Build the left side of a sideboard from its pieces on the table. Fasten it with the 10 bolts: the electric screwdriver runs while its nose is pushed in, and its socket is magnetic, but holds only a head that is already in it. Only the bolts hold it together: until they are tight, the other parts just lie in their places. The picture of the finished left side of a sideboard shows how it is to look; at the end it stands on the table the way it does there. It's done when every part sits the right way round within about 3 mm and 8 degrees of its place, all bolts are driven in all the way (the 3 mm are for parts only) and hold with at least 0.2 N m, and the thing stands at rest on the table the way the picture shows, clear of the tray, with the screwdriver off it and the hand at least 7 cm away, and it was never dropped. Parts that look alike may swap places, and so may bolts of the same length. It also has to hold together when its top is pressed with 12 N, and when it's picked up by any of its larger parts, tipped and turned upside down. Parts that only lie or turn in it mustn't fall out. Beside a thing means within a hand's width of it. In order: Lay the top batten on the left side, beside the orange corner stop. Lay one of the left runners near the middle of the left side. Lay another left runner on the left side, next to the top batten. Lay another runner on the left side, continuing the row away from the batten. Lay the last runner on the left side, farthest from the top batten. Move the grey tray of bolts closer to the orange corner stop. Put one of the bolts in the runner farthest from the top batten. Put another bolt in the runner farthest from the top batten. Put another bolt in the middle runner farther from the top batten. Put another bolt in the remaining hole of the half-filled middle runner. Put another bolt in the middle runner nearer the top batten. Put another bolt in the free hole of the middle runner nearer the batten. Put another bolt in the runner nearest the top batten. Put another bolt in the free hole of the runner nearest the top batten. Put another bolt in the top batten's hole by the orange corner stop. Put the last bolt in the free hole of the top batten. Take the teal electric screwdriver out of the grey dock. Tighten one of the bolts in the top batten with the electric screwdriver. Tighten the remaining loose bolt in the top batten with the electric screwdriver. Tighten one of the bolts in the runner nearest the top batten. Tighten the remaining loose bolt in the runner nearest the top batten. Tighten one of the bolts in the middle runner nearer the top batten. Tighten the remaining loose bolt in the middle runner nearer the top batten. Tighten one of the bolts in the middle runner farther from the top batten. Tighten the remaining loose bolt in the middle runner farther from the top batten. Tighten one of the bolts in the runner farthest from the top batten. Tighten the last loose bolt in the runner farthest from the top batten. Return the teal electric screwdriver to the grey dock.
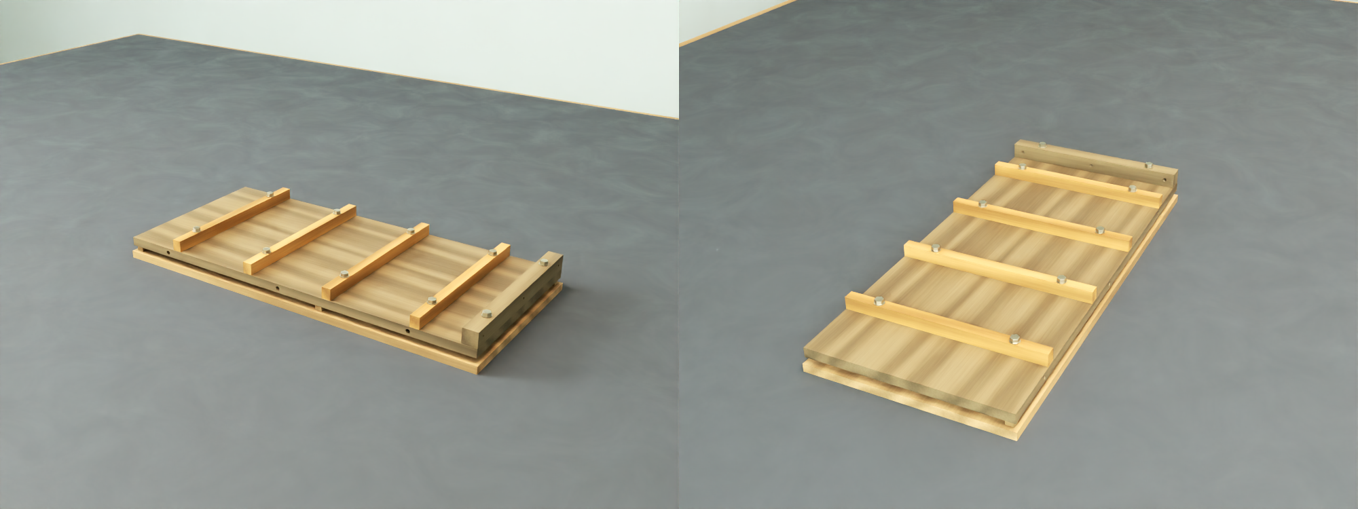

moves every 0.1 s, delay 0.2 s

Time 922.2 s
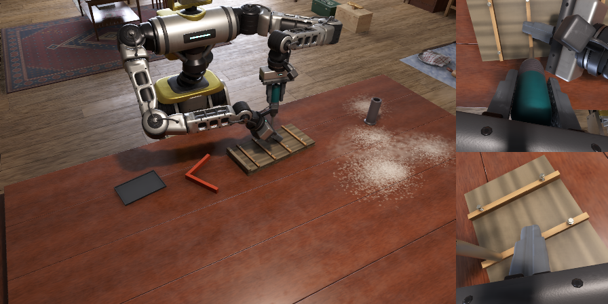C540 R547712519568570522530500405000e439674491 L539675527500600500403500475034e590632576

hold
hold
hold
hold
L500504500
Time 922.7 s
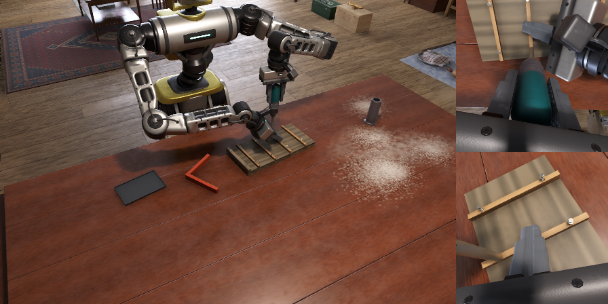C540 R547712519568570522530500405000e439674491 L539675527500600500403500475034e587646574

L500505500
hold
hold
hold
L501505500
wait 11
